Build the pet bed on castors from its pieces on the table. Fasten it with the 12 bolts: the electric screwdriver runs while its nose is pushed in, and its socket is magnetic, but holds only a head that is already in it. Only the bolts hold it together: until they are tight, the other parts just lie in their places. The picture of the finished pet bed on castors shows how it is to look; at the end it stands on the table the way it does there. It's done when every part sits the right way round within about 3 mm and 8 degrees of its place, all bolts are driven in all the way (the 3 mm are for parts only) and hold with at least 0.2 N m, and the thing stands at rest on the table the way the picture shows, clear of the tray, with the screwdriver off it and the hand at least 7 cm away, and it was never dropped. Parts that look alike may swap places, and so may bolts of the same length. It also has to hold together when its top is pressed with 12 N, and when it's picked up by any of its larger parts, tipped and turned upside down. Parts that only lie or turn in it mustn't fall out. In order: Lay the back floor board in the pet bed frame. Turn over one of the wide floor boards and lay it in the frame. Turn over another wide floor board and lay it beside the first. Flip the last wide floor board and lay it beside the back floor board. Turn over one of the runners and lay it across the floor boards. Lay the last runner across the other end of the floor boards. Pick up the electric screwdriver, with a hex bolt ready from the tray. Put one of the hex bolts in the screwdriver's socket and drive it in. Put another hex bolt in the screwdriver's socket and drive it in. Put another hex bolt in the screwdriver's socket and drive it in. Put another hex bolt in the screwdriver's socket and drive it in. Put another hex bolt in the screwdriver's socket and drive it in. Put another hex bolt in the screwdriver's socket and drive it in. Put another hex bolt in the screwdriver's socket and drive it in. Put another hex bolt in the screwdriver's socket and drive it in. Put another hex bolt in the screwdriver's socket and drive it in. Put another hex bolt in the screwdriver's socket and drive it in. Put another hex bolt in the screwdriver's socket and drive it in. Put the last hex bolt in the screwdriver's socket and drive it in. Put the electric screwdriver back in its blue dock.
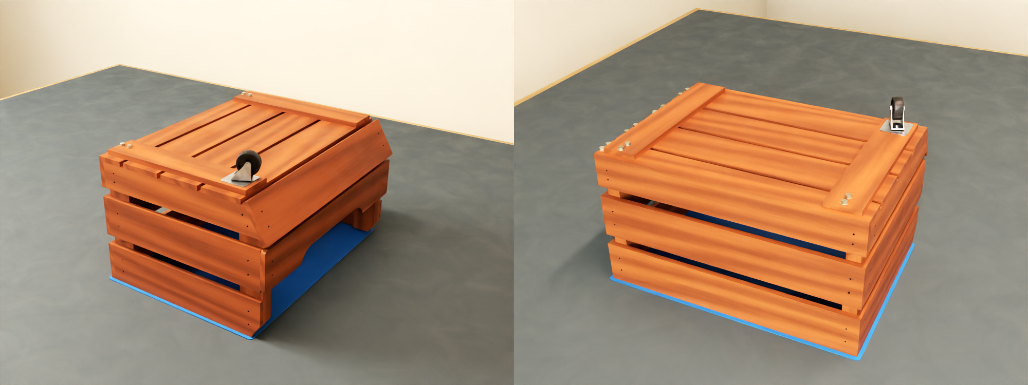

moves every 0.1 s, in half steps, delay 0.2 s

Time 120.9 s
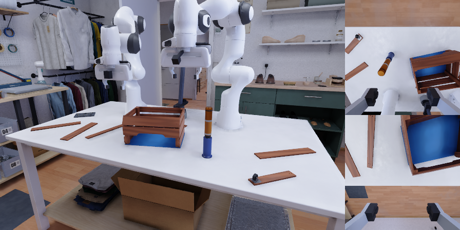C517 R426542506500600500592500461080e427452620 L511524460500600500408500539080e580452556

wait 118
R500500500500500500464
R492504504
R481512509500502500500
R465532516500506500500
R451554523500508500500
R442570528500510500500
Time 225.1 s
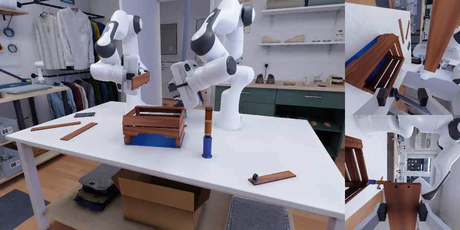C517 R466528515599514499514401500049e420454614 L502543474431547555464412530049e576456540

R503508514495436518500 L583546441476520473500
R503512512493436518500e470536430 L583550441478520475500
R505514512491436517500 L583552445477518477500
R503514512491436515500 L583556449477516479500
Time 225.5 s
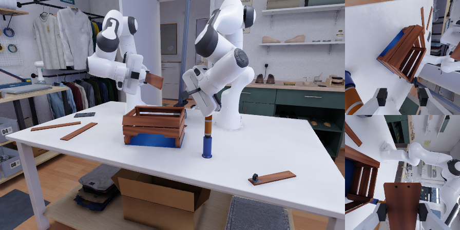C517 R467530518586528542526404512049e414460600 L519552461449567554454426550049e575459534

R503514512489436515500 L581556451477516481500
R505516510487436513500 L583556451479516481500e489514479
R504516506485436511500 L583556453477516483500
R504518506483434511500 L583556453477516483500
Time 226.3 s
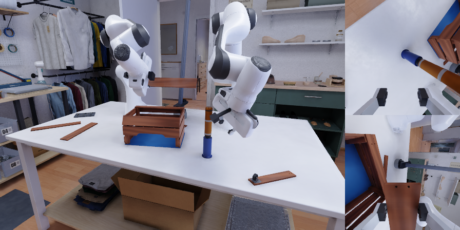C517 R468536521517554582510416553049e419474580 L555576441479591536455458579049e573464524

R512518501480436501500 L584560461475514487500
R510520499480436497500 L582562461475514487500
R512520497480436495500 L584560461475514487500
R514520495480436493500 L582562461477514489500
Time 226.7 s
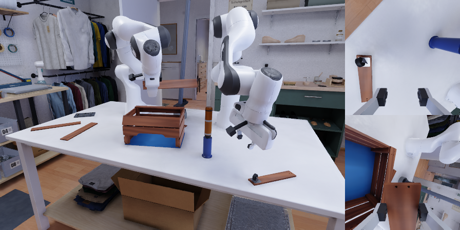C517 R470541521480566573483425563049e426475579 L573588433490597522461476589049e574468518

R516520495481436491500 L580564461477512491500
R516520493483436489500 L576564465477512491500
R518520493485436487500 L560554472480510493500e504532466
R520520493487436485500 L539540482486508497500
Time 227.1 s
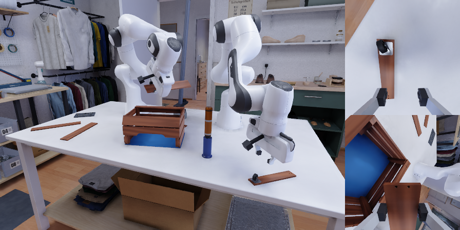C517 R473545519456576549450435556049e430471584 L590601425498600507469493595049e576475510

R522522493487438483500 L519524489492504498500
R522522493489438481500
R523522491493438480500
R523522491495438478500 L500500500
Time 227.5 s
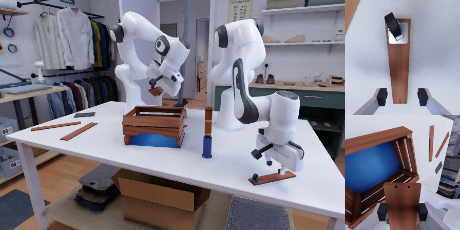C517 R477549518450584520422446531049e430464592 L595607422499600501472499596049e576478507

R526522492497438478500
R528522492499438478500 L500500500
R530524492501438480500
R528524492503438480500
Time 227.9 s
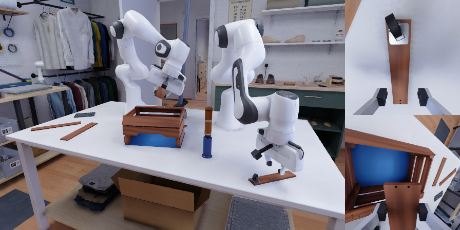C517 R483554516459591497409459492049e429460599 L595607422499600500472499596049e576478507

R530524494507438480500
R530526492509438479500
R530526492511440481500
R530528494513440483500
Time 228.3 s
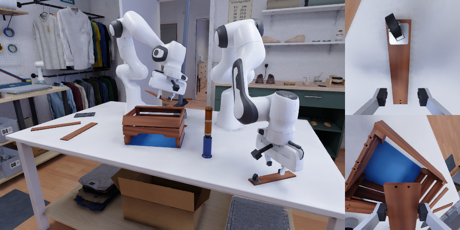C517 R489559514477596486418473449049e426459600 L595607422499600500472500596049e576478507

R532528494515438485500
R532528494515438487500
R530530494515442489500
R530532494517444491500
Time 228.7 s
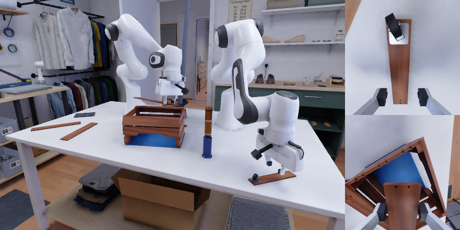C517 R495565513493599490449487415049e420464592 L595607422499600500472500596049e576478507

R524530495516454493500
R516526499510470497500
R508516502504484500500
R504506500
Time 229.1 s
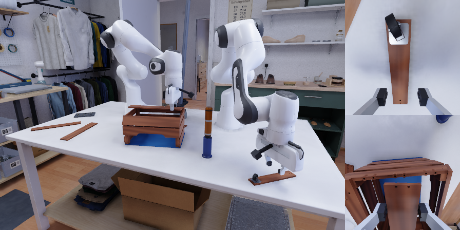C517 R500571512500600499480499402049e416473582 L595607422499600500472500596049e576478507

hold
hold
hold
hold
hold
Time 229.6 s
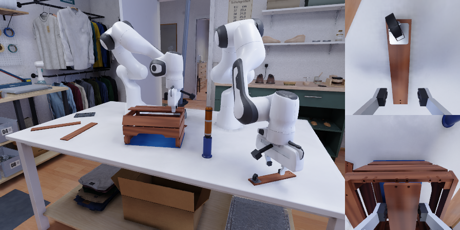C517 R501572512500600499482499402049e416473581 L595607422499600500472500596049e576478507

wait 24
R498504500
R498510500502500498500
R498514502
R496514500
R498510500
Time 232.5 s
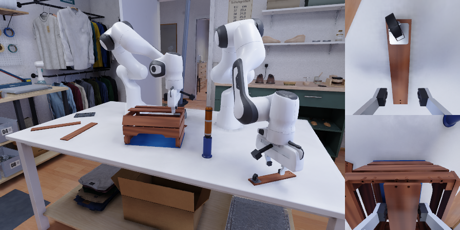C517 R500574512501600500482501402049e415474580 L595607422499600500472500596049e576478507

R500506500
R502504500
hold
hold
